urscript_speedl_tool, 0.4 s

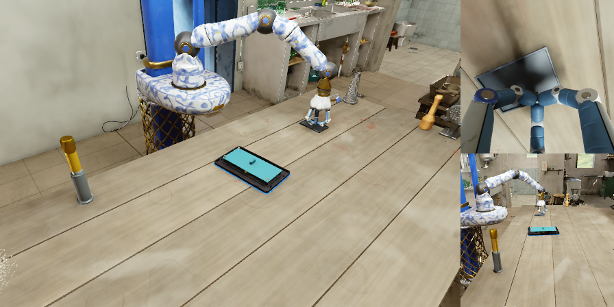R 422 657 1209, 0 100 0, -19 0 -98, 3, tips 0 -10 131, 8 5 131, -8 5 131. Base. Camera 679, 2 57 82, 100 -4 0

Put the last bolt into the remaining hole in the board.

speedl(in_tool([-0.074, 0.102, -0.051, 0.02, 0.00, -0.15]), a=5)
rq_move(255)
set_thumb([0.000, 0.000, 0.000])
set_index([0.000, 0.000, 0.000])
set_middle([0.000, 0.000, 0.000])
set_base([0.000, 0.000, 0.000])
